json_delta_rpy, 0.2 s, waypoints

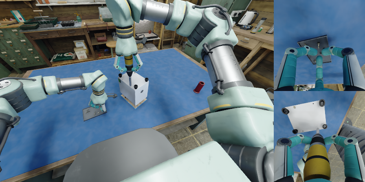R 482 -115 303, -1 -3 -100, -97 25 0, 31, tips 0 -30 134, 21 9 133, -16 8 131. L 506 89 38, 3 21 -98, -93 -36 -11, 14, tips 0 15 132, 13 -7 132, -13 -7 133. Base. Head -19 47. Camera 101 -26 568, 65 -22 -73, -32 -95 0

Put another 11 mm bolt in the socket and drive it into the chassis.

{"right": {"position": {"x": 0.2, "y": 0.4, "z": -16.8}, "rotation": {"roll": 0.0, "pitch": 0.4, "yaw": 0.0}, "grip": 0.11, "thumb": {"thumb_x": 0.0, "thumb_y": 16.9, "thumb_z": -9.1}, "index": {"index_x": -21.9, "index_y": -9.1, "index_z": -14.2}, "middle": {"middle_x": 16.1, "middle_y": -8.0, "middle_z": -11.1}}, "left": {"position": {"x": 0.8, "y": -0.3, "z": 0.3}, "rotation": {"roll": -0.3, "pitch": 0.2, "yaw": 0.1}, "thumb": {"thumb_x": 0.0, "thumb_y": 0.0, "thumb_z": -0.1}, "index": {"index_x": 0.1, "index_y": 0.0, "index_z": -0.1}, "middle": {"middle_x": -0.1, "middle_y": 0.2, "middle_z": 0.2}}, "base": {"forward": 0.4, "left": 0.3, "turn_left": 0.0}, "head": {"pan": 0.1, "tilt": 0.0}}
